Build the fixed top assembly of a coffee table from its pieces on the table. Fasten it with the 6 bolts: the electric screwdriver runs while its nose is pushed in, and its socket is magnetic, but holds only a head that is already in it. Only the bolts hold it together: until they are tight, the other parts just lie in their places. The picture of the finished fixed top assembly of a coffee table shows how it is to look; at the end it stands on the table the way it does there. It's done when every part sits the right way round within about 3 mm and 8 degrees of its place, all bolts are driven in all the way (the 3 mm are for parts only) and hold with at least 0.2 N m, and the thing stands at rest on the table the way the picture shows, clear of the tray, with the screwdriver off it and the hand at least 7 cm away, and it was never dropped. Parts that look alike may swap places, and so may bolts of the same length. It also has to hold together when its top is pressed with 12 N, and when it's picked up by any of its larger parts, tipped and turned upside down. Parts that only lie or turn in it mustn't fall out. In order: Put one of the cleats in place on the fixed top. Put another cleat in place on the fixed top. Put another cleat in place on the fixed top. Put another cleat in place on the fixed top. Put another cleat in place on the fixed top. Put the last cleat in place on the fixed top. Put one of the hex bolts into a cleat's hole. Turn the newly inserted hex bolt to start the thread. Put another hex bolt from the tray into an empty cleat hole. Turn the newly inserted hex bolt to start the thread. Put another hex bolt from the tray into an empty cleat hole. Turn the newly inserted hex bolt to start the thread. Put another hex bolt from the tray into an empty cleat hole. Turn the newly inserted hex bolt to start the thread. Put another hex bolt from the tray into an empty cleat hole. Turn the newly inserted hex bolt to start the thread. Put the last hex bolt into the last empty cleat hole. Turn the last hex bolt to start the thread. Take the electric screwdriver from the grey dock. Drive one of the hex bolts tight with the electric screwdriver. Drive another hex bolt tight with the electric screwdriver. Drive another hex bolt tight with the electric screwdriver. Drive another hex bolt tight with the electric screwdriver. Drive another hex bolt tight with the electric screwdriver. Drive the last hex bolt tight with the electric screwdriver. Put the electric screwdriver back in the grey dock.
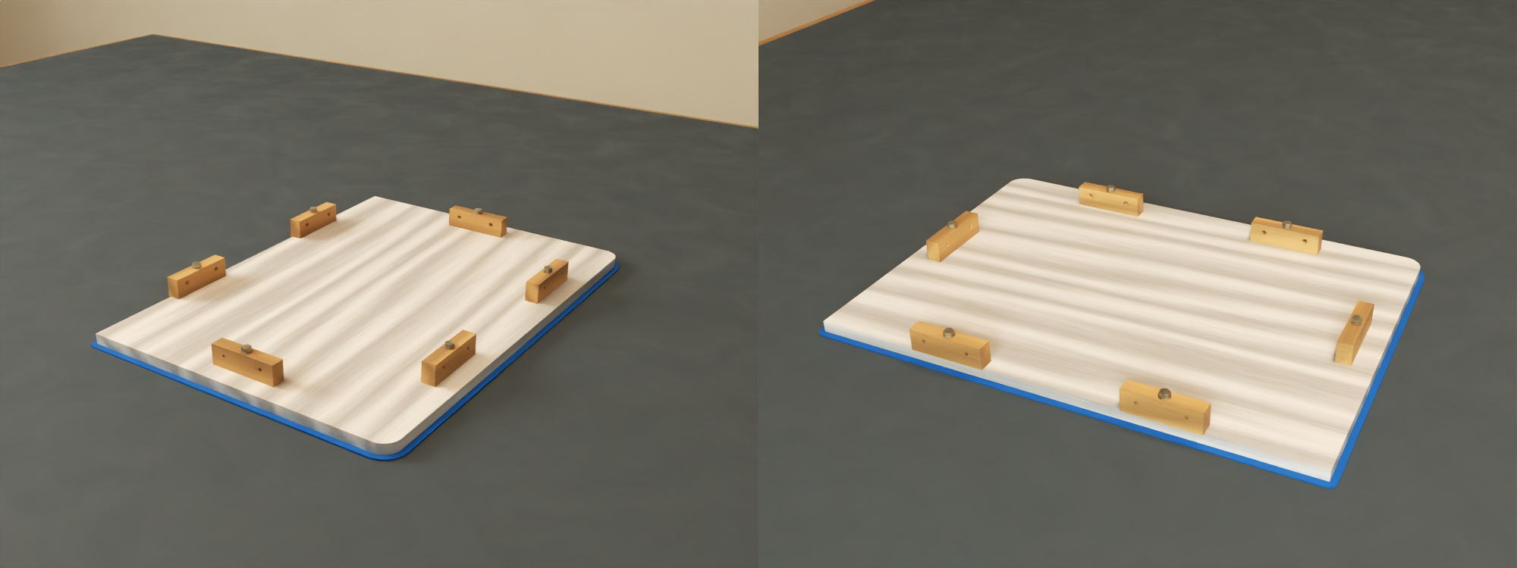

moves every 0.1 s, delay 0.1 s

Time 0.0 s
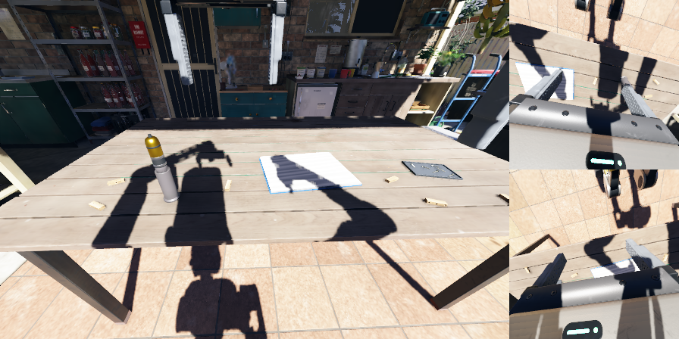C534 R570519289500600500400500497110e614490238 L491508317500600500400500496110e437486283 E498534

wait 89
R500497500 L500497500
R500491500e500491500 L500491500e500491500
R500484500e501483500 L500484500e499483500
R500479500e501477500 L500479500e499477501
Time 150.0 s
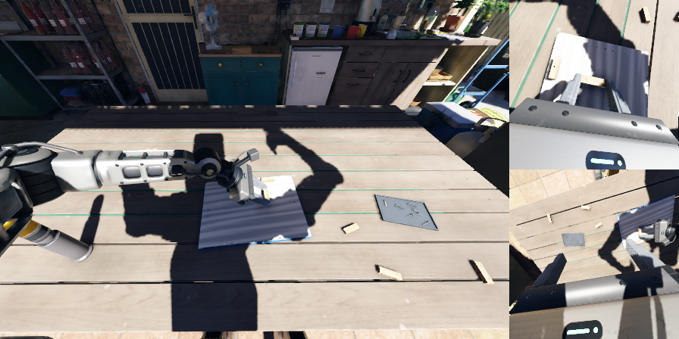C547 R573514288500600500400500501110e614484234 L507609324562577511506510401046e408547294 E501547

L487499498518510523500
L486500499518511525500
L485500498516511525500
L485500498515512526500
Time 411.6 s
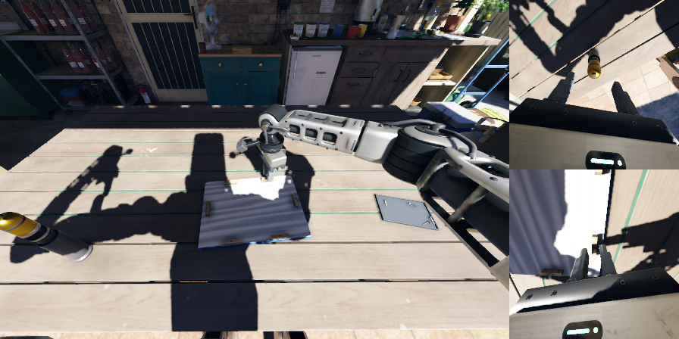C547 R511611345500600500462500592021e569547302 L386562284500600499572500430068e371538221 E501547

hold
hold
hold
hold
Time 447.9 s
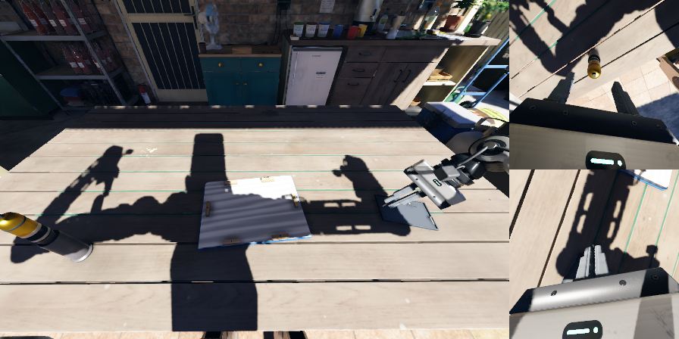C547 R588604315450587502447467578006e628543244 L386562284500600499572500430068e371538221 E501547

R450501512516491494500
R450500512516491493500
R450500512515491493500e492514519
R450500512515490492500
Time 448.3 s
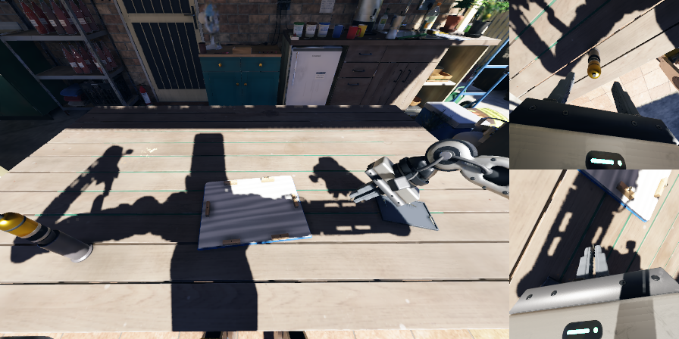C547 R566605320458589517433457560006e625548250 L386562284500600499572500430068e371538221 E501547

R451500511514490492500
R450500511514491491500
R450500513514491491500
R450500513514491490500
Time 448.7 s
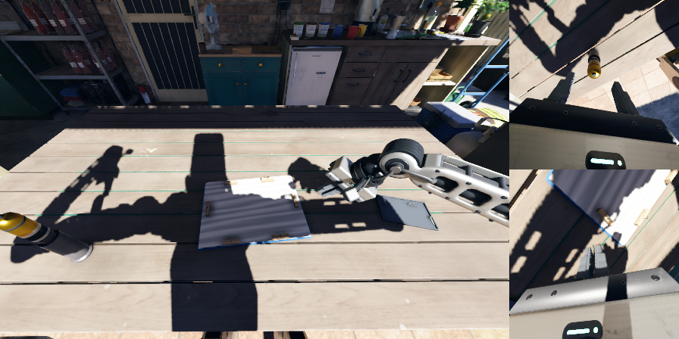C547 R544605325466589531420455540006e616558263 L386562284500600499572500430068e371538221 E501547

R451500513513491489500
R450499512513491489500
R450498512513491489500
R450499512513491489500
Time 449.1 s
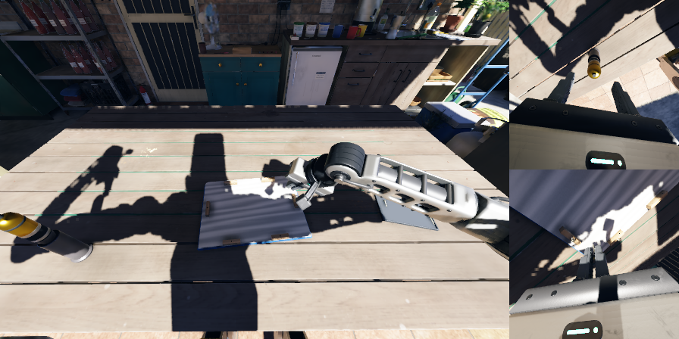C547 R522605330475586544409463520006e599567279 L386562284500600499572500430068e371538221 E501547

R451499512512491488500
R451500511512492488500
R450500511512492488500
R451500510511492487500e448489524
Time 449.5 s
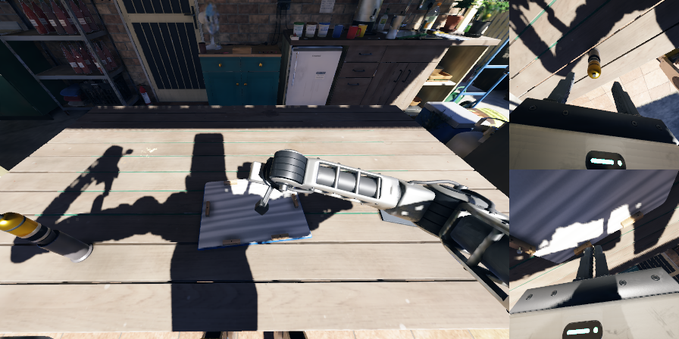C547 R500604335484581557402479502006e576568291 L386562284500600499572500430068e371538221 E501547

R453501510510492488500e449476524
R463507508508494490500e458476518
R474513505506496493500e468484510
R486512503503497496500
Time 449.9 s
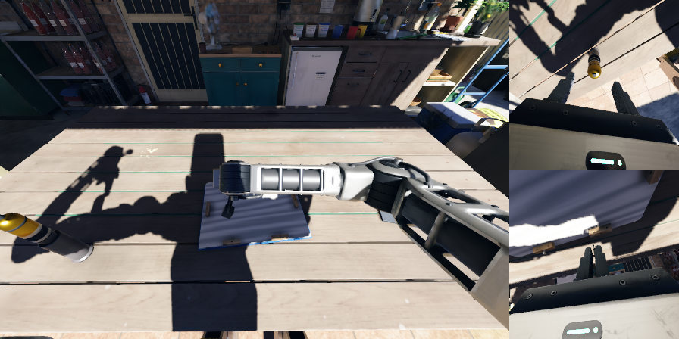C547 R482607339491574567401496490006e557560299 L386563284500600500572500430068e371538221 E501547

R495506502e493494503
R499503500
hold
hold
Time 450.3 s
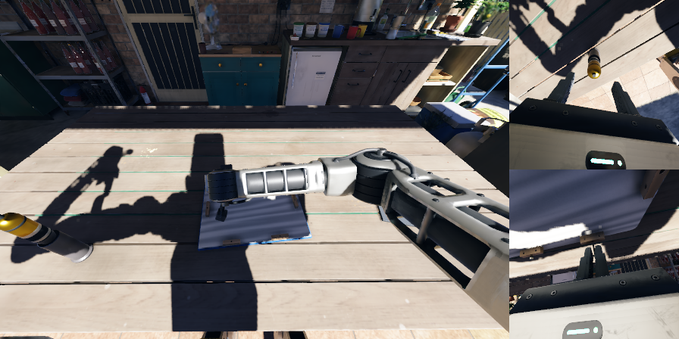C547 R479609340491573568401499488006e555558299 L386563284500600499572500430068e371538221 E501547

hold
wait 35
R500501501
R500503501e498495502
R499504501
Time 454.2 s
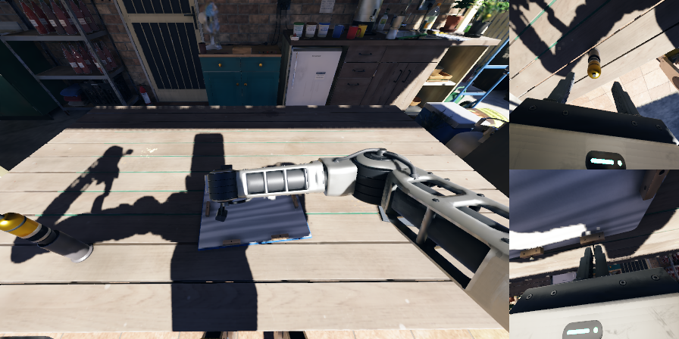C547 R479610340491573568401499488006e555558300 L386563284500600500572500430068e371538221 E501547

Re498492503
R500502500
R500502500e498492503
hold
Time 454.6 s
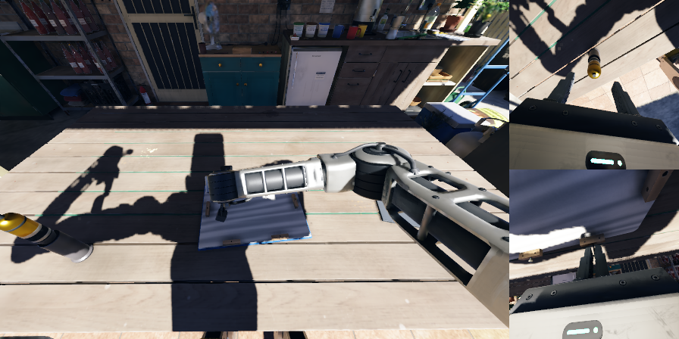C547 R479611340491573568401499488006e554555301 L386563284500600500572500430068e371538221 E501547

R500501500e498492503
hold
R500501500
R500502500
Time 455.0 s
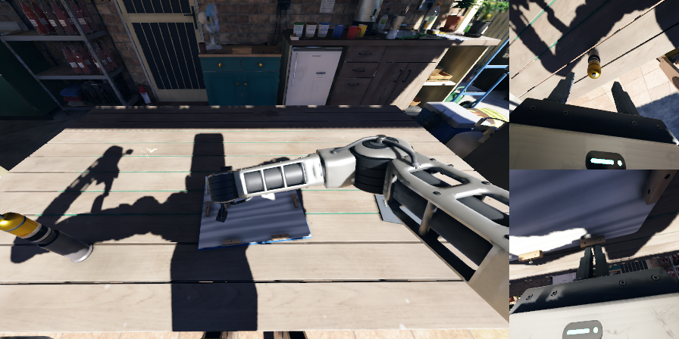C547 R479611340491573568401499488006e553553302 L386563284500600499572500430068e371538221 E501547

R500503501
R500504500
R500504499
R500503499
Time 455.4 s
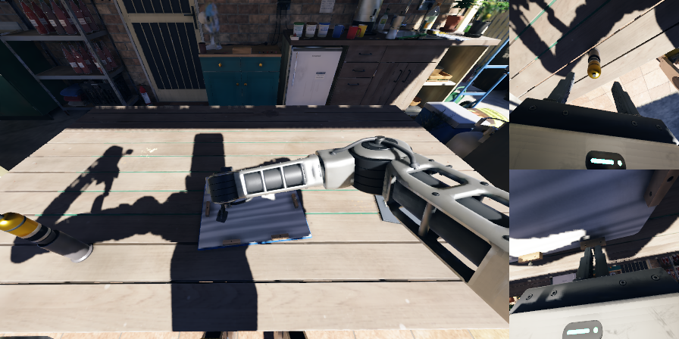C547 R479613340491573568401499488006e553553301 L386563284500600500572500430068e371538221 E501547

R500502500
hold
R500501500
R500501500
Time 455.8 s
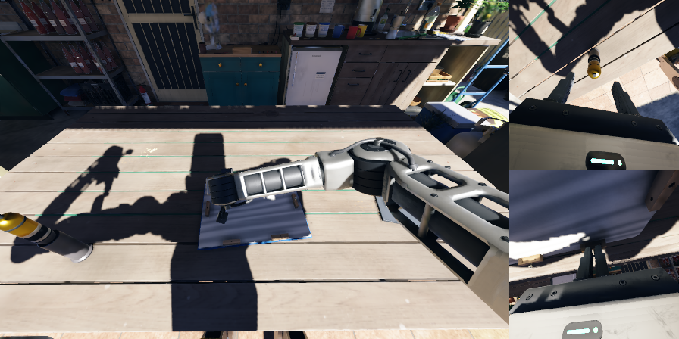C547 R479613340491573568401499488006e553554301 L386563284500600500572500430068e371538221 E501547

hold
hold
hold
hold
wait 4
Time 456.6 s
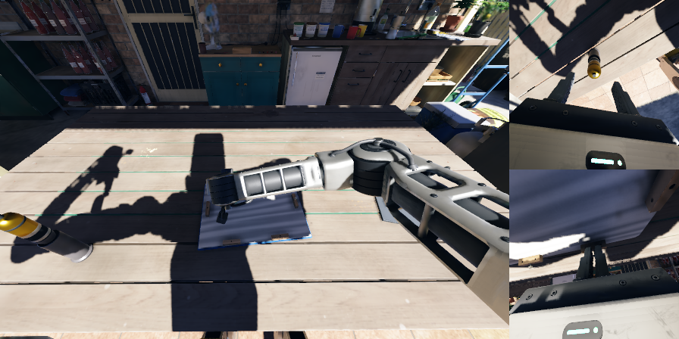C547 R479613340491573568401499488006e553554301 L386563284500600499572500430068e371538221 E501547

hold
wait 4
R500501500
hold
R500501499
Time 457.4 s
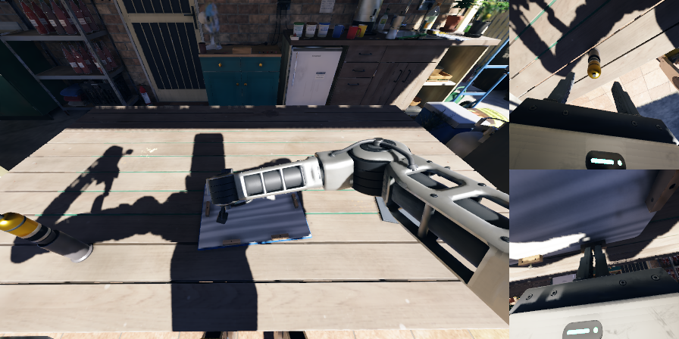C547 R479614340491573568401499488006e553554301 L386563284500600499572500430068e371538221 E501547

R500501499500500500514
R500500500500500500506
hold
hold
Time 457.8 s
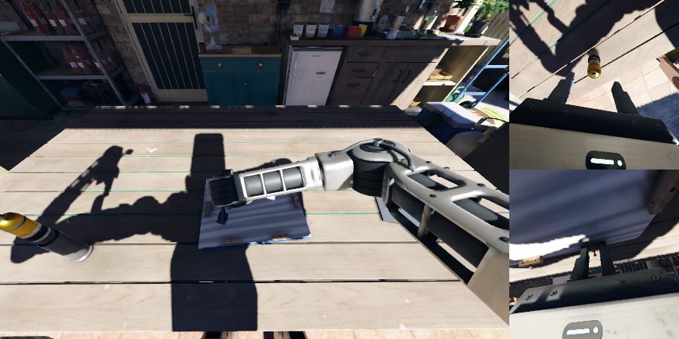C547 R479614340491573568401499488012e553554301 L386563284500600499572500430068e371538221 E501547

R500500500
hold
R500500500500500500509
hold
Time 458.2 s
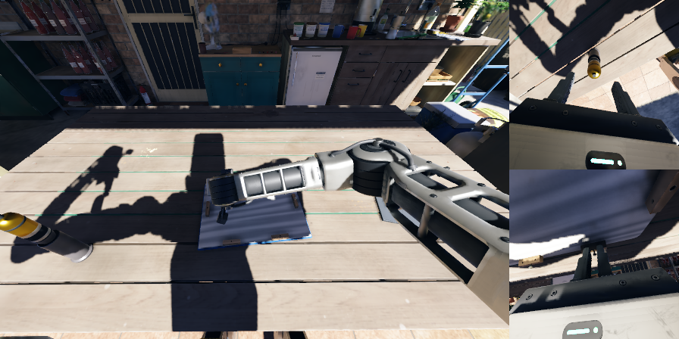C547 R479614340491573568401499488015e553554301 L386563284500600499572500430068e371538221 E501547

hold
R501500500495500499500
R501500500488500498500
R500499502479501497500
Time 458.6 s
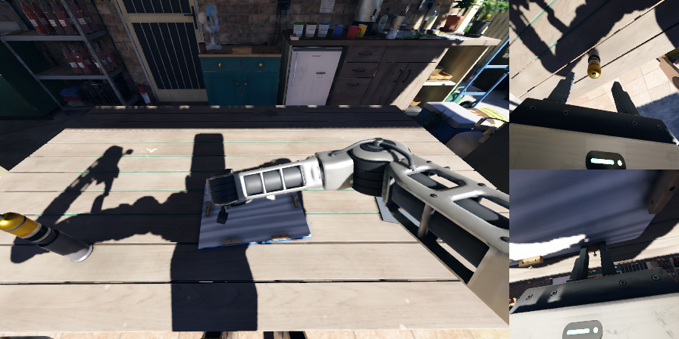C547 R479614340492577564401499488021e553553301 L386563284500600500572500430068e371538221 E501547

R499498502470501496500
R499496502466502497500
R499496501466506498500
R499496499472517500500
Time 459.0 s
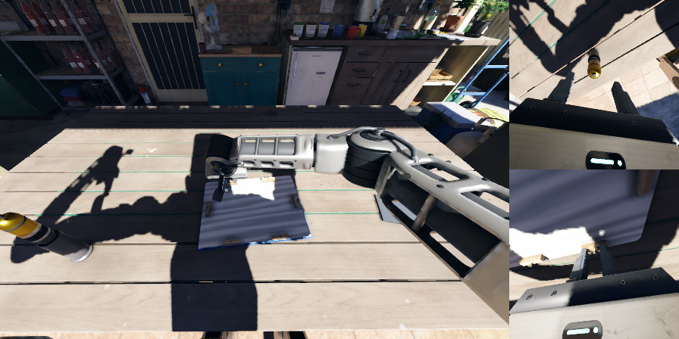C547 R479613341499598519400500494021e545549302 L386563284500600500572500430068e371538221 E501547

R499498498481532502500
R500500499490544502500
R501500500497549501500
R501500501500550500500
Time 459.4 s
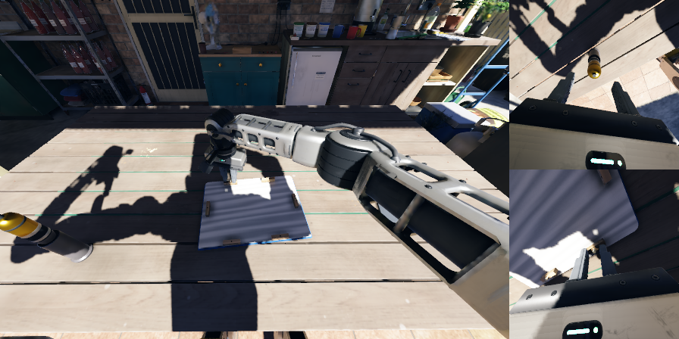C547 R478612341499600500410500543021e538549301 L386563284500600499572500430068e371538221 E501547

R501500501500549499500
R500500500500541500500
R499500500500526500500
R500500501500513500500
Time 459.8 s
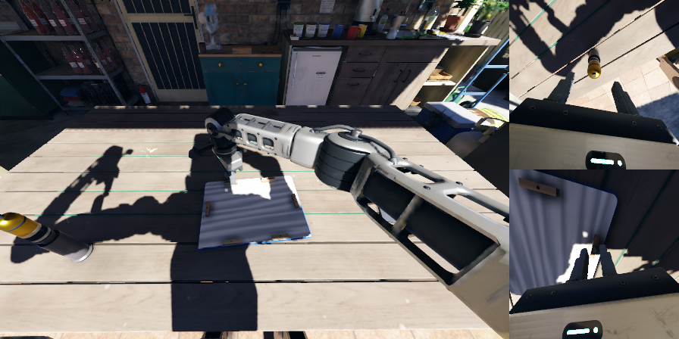C547 R479612341500600500455500589021e538550300 L386563284500600499572500430068e371538221 E501547

R500500500500505500500
R500500500
hold
hold
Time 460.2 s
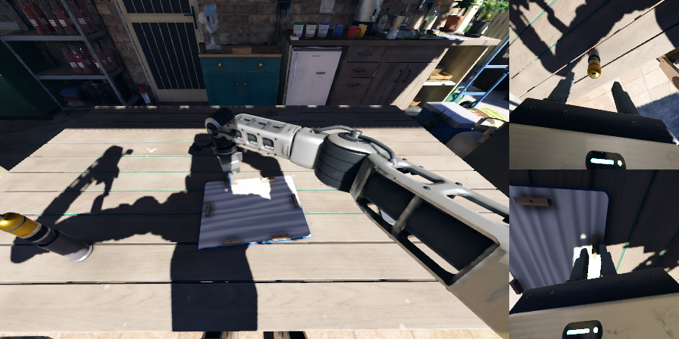C547 R479612341500600500461500592021e538550300 L386563284500600499572500430068e371538221 E501547

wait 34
R500500500500500500495
R500501500
hold
R500502500
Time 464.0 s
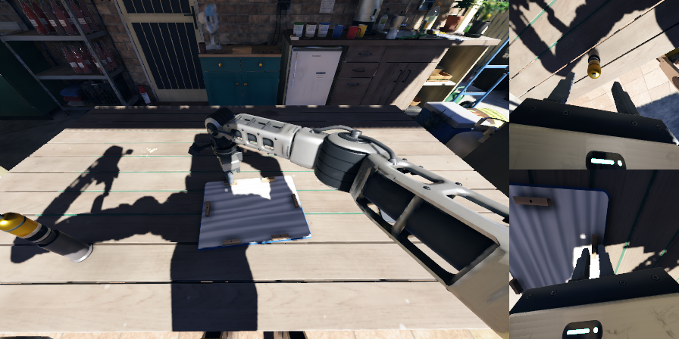C547 R479612341500600500461500592016e538550300 L386563284500600499572500430068e371538221 E501547

R500501500500500500484
hold
R500500500501501500500
R500500500501516500500
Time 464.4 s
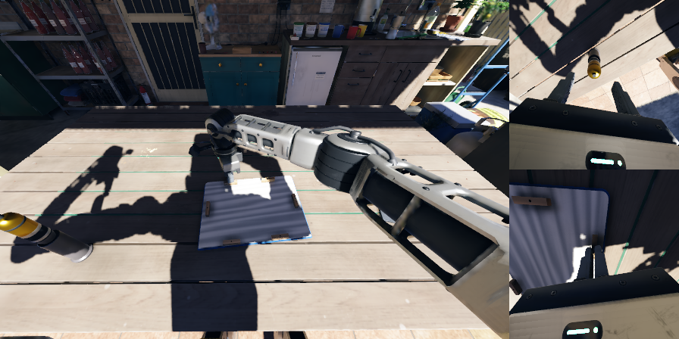C547 R479612341500600500462500592005e538550300 L386563284500600499572500430068e371538221 E501547

R500501501500537500500e498506498
R500501501499548500500
R500501500500551500500
R500501500501552500500
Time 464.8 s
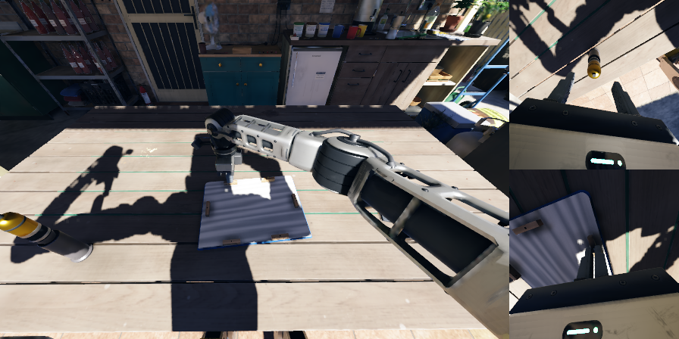C547 R479612341500600500525500597005e537552299 L386562284500600499572500430068e371538221 E501547

R500501500500552500500
R500501500500552500500
R500501500500551500500
R500501501500551500500
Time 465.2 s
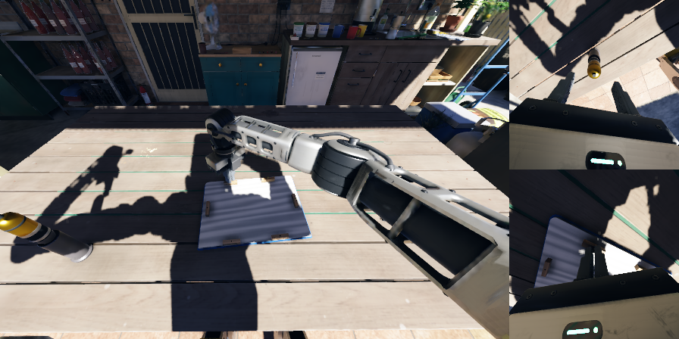C547 R479612341500600500581500559005e537553299 L386562284500600500572500430068e371538221 E501547

R500501501500552500500
R500501501501552500500e498507496
R500501501501552500500
R500501501500552500500
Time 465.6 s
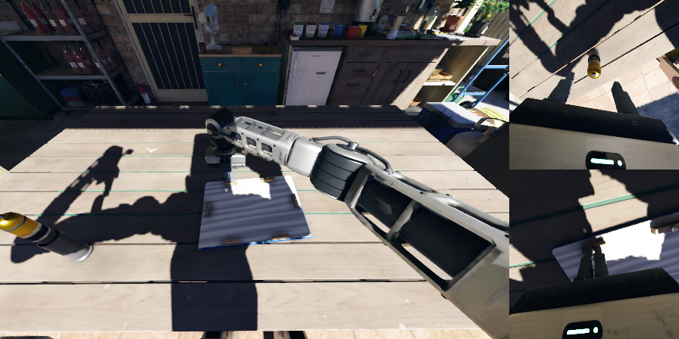C547 R479613341500600500599500485005e537556298 L386563284500600500572500430068e371538221 E501547

R500501501500552500500
R500501500500552500500
R501501500500551500500
R501501500500551499500
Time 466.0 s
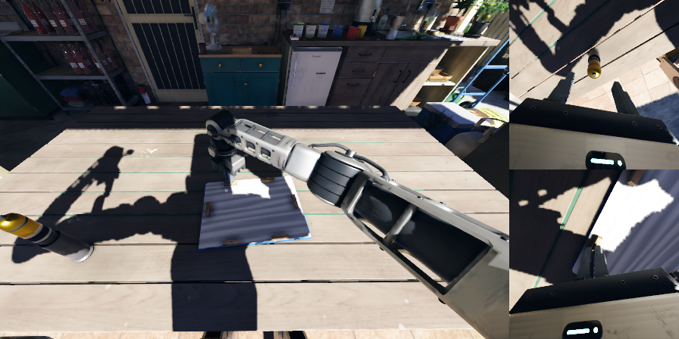C547 R479613341499600500559500419005e536558297 L386563284500600499572500430068e371538221 E501547

R501501500500551499500
R501501500500539500500
R501501500500520500514
R500501500500507500505
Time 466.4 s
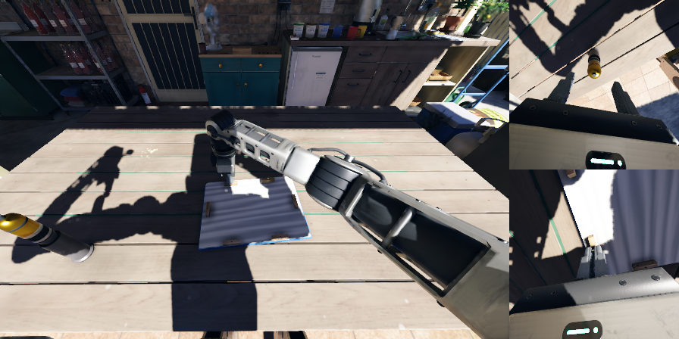C547 R479613341499600500499500400005e536559296 L386563284500600500572500430068e371538221 E501547

R500501500500502499500
hold
R500499500500499500505
R500499500500484500500
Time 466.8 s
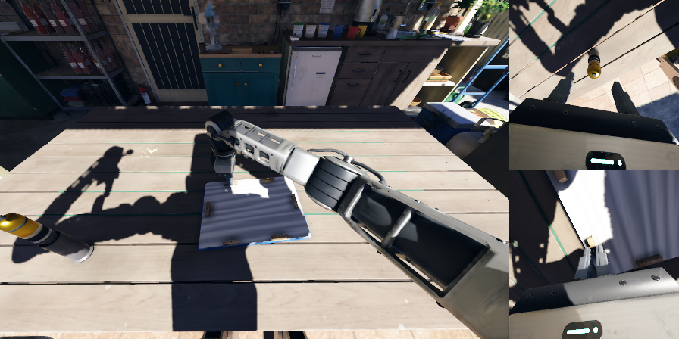C547 R479613341500600500496500400013e535559296 L386563284500600500572500430068e371538221 E501547

R500499500500464500500
R500499500500452500500
R500500500500449500500e501498502
R500500500500449500500
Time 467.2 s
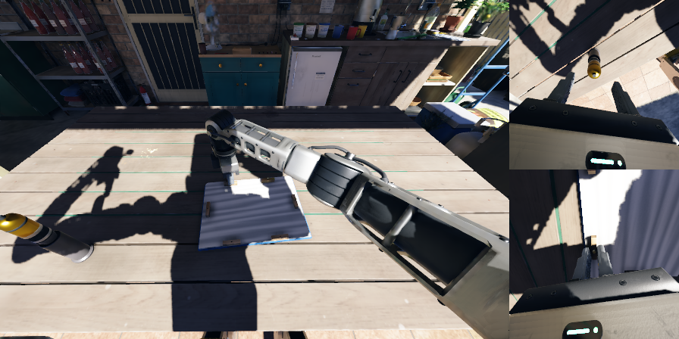C547 R479613341500600501549501413014e536558297 L386563284500600500572500430068e371539221 E501547

R500500500499449500500
R500500501500449500500
R499500500500449500500
R500500500500448500500
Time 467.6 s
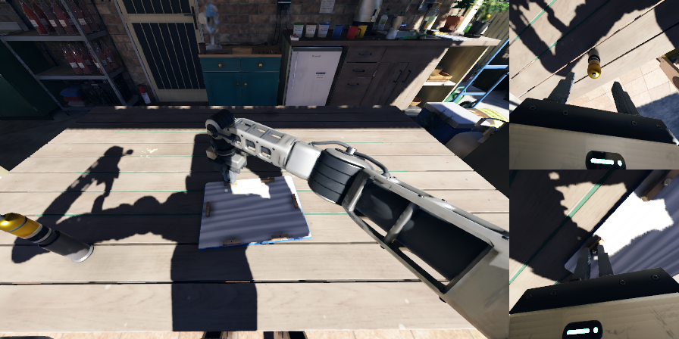C547 R479613341500600500596500471014e537555298 L386563284500600500572500430068e371538221 E501547

R500500500500448500500
R500500500500449500500
R500499500500449500500
R500499500500449500500
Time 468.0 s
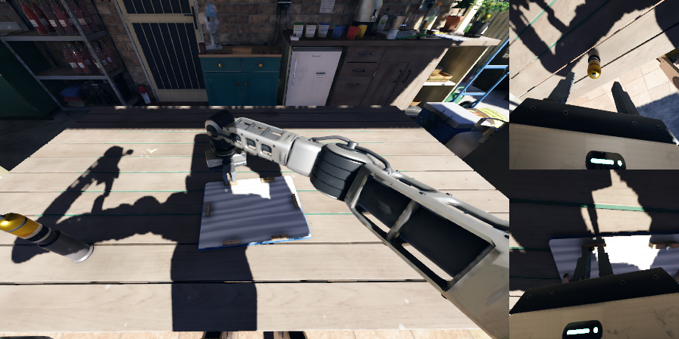C547 R479613341500600500588500547014e537553299 L386563284500600500572500430068e371538221 E501547

R500500500500449500500
R500500500500449500500
R500500500500449500500e500500500
R499500500499448500500
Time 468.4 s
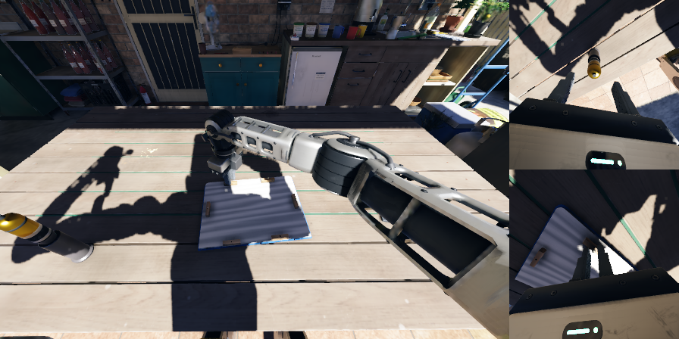C547 R479613341500600501530499595014e537552299 L386563284500600500572500430068e371538221 E501547

R499501500499448500500
R500500500500449500500
R501500500500449500500
R501500500500449500500
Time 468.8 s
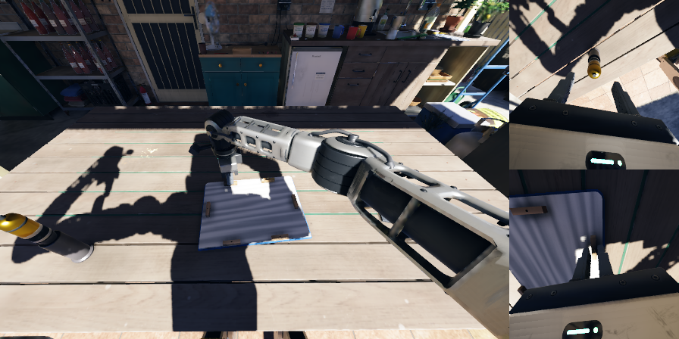C547 R479613341500600500454500589014e537551300 L386563284500600499572500430068e371538221 E501547

R500500500500449500500
R500500500500449500500
R500500500500449500500
R500500500499449500500
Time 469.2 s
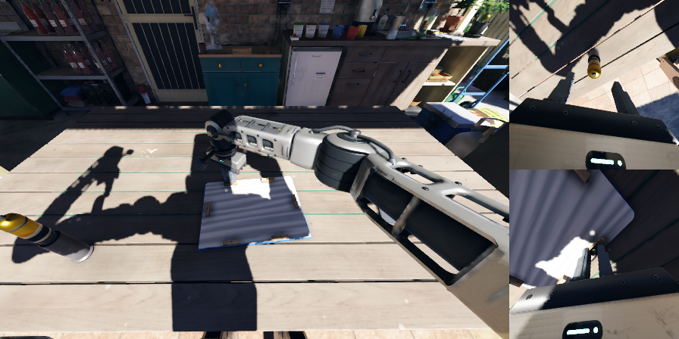C547 R479613341500600501405500532014e538549300 L386563284500600499572500430068e371538221 E501547

R500500500500448500500
R500500500500448500500
R500500500500449500500
R500500500500462500500
